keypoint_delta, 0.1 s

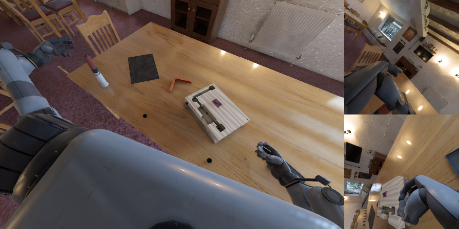R 378 527 122, -75 -1 67, 55 57 62, 0, tips 18 39 107, 24 50 109, 6 43 72, -13 41 64. L -512 357 565, 93 17 32, 32 1 -95, 96, tips 17 13 122, 29 -106 123, 6 -107 124, -18 -107 121. Base. Head 21 62. Camera 647, 0 88 47, 100 0 0

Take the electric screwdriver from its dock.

R500500500t500500500i500500500m500500499r500500500 L500550491504488526483486518t500500500i500500500m500501500r500500500 B500500500
